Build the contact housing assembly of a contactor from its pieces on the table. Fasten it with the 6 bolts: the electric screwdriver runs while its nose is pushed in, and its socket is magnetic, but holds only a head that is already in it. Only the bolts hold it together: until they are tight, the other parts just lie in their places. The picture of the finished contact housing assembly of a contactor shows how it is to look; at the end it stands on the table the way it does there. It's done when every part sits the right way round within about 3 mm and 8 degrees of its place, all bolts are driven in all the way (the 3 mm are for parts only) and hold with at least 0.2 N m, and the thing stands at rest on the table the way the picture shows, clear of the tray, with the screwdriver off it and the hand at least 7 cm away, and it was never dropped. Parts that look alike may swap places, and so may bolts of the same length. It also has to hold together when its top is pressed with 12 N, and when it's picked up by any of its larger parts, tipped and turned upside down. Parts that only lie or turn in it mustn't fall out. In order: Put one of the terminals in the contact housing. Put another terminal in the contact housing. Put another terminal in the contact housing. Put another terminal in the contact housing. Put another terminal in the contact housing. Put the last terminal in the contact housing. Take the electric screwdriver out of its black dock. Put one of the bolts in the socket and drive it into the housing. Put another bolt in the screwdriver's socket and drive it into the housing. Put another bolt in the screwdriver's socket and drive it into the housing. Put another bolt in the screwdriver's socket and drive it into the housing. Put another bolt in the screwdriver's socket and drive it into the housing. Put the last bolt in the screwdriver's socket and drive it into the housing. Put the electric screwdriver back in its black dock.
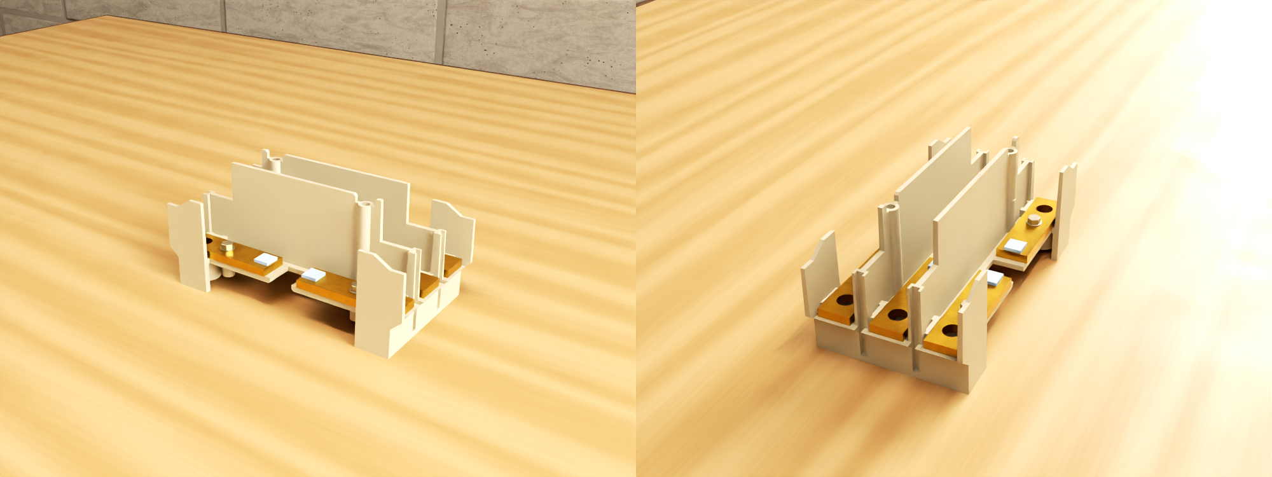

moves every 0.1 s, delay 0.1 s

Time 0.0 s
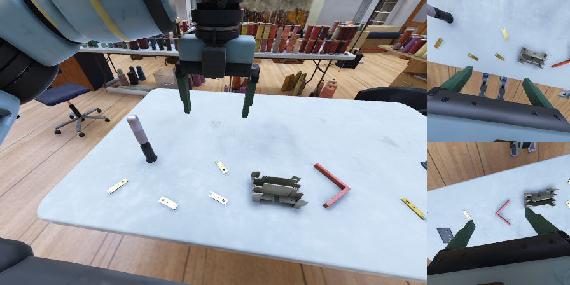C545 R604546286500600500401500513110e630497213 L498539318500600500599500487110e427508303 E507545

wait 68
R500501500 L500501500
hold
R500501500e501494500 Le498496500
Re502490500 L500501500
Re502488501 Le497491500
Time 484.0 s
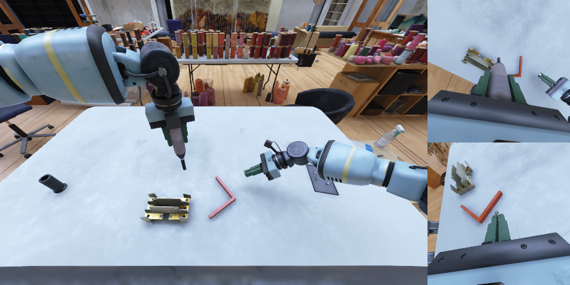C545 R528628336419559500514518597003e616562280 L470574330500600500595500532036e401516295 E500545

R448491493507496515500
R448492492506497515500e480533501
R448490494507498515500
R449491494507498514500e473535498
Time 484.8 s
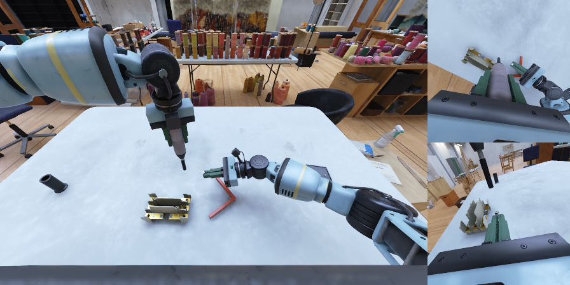C545 R485621331402522500501502600003e596588281 L470575331499600500595500532036e402516295 E500545

R465497499
R474498500
R483499500
R491499499
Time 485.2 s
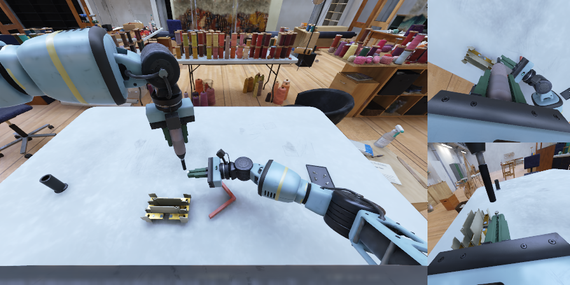C545 R472619331401517501501500600003e584592283 L470575331500600500595500532036e402516295 E500545

R496499500
hold
hold
hold
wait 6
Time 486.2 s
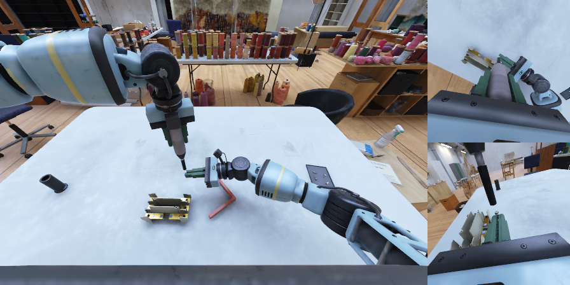C545 R469619331402517501501500600003e582592284 L470575331500600500595500532036e402516295 E500545

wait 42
R500498500
R501495500500500499500
R501492500499500498500
R501491499499500498500
R500492499499500498500
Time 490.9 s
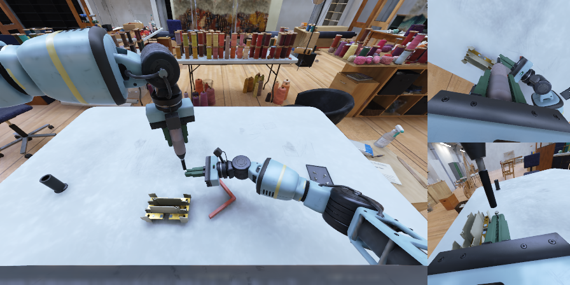C545 R469617331402519501501501600003e583590285 L470575331500600500595500532036e402516295 E500545

R500492500
R500494500
R500496499
R500496499 L500499500500488500500
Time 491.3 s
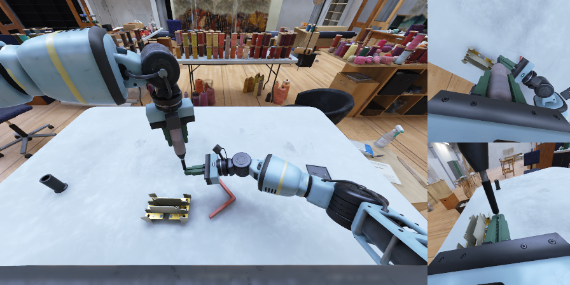C545 R469615331402521500501502600003e585587287 L470575331500600500595500532036e402516295 E500545

L500500500500465500500
L500501500500449500500e502492498
L499501500500445500500
L500500500500445500500
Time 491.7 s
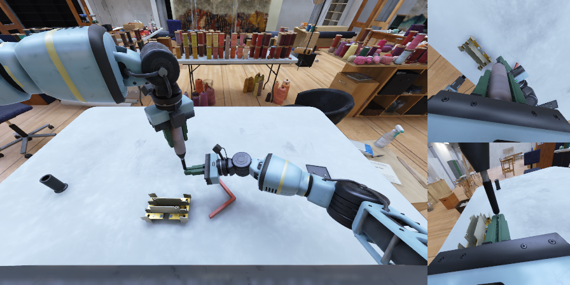C545 R469614331402521500501502600003e585587287 L470575331500600500572501570036e402515295 E500545

L500501500500444500500e503491498
Re501502502 L500500500500469500500
R499499500 L500499500500514500500e500501500
L500501499500545500500
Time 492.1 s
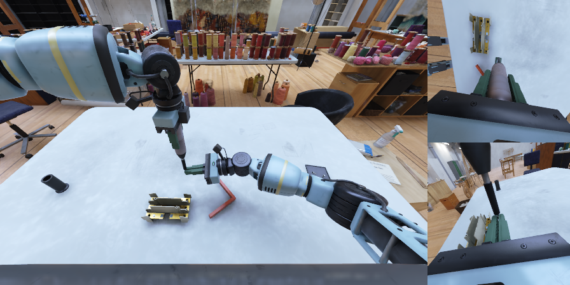C545 R469614331402521501501501600003e585587287 L469575332500600499511501599036e403512295 E500545

R500496501 L501496500501555500500
L501499500500556499500e498508502
L501500500500556499500
R500499500 L501499500500543500500
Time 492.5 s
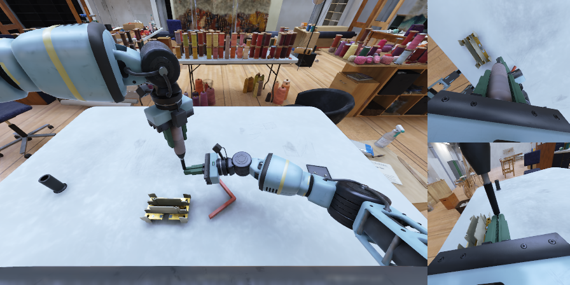C545 R469613330402521500501502600003e586586287 L470574330499600500575501566036e402514295 E500545

L501499500500521500500
L500500500
hold
hold
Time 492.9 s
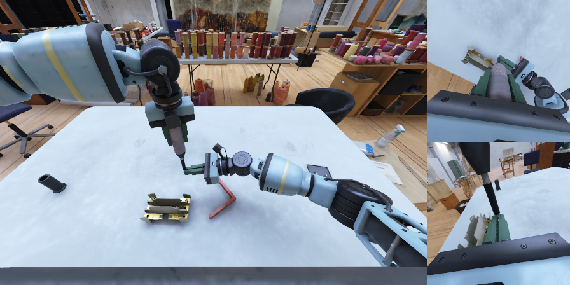C545 R469612330402521501501502600003e586586287 L470573330499600500595501531036e402516295 E500545

hold
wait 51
R500500499500500500514
hold
hold
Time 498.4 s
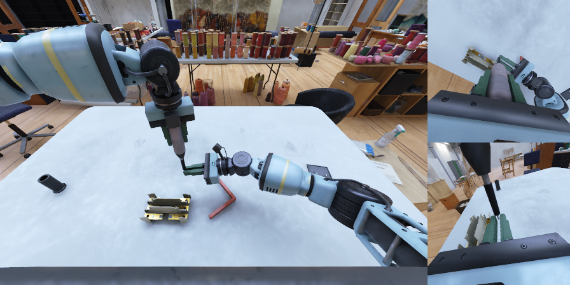C545 R469612330402521501501502600015e586586287 L470573330499600500595501532036e402516295 E500545

hold
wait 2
R503501500
R507501500
R511501499 L498499498
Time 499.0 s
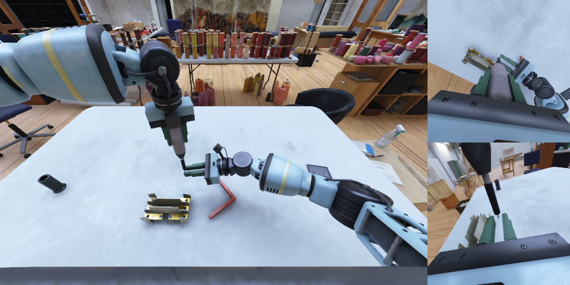C545 R470613330402521501501502600017e586586287 L470574330499600500595501532036e402516295 E500545

R516502497500501500500e512497492 L494500494
R514505493500503498500 L488502488
R502506486500506496500 L479503479
R490509480500508495500 L473507474
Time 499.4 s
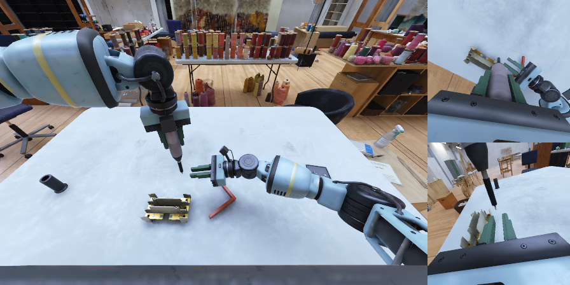C545 R475615328403523504504502600017e591586285 L466576327499600500595501532036e398516294 E500545

R482506480500509495500 L473504477
R478507479500509495500 L475505479
R477507479500508496500 L475505479
R478509480500508496500e467460530 L471507476e471504477
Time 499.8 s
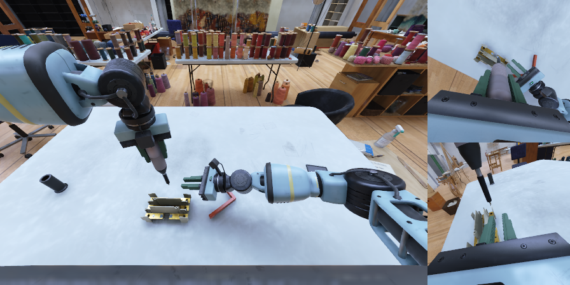C545 R467618319406530516517501599017e590577291 L455579317499600500595500532036e386519287 E500545

R482512483500507496500 L470510475
R489514490500505497500 L474515479
R495512496 L481521486
R499508499 L490525493
